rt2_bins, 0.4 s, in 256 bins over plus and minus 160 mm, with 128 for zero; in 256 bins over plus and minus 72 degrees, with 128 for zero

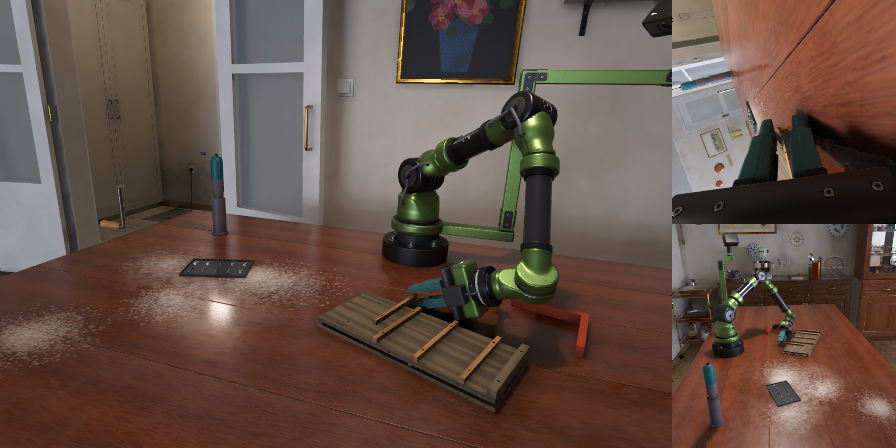R 291 49 26, -33 -84 -42, 16 39 -91, 19. Camera 1030 119 371, -91 -30 -27, -32 95 3

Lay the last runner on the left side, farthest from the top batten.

0 128 128 128 130 127 128 204
